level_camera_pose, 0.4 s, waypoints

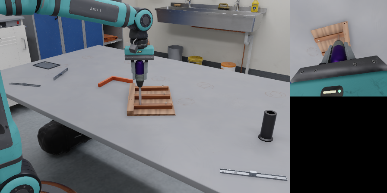R -24 374 1042, 0 100 -1, -100 0 0, 35. Base. Camera 526, 0 41 91, 100 1 0
R494593511500600499400500500035 B500500500

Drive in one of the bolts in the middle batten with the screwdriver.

R493593510503600499400503500025
